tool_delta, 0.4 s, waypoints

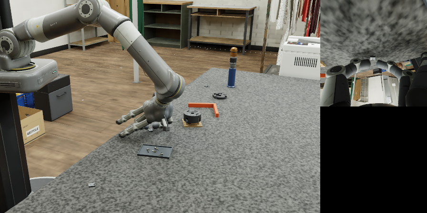R -38 562 1225, -26 82 52, -93 -7 -35, 14, tips 0 -20 158, 30 124 157, 0 17 160, -30 124 157. Base. Camera 1339, 0 36 93, 100 0 0

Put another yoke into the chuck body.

R507499508500500500501t500500500i500499500m500500500 B499500500
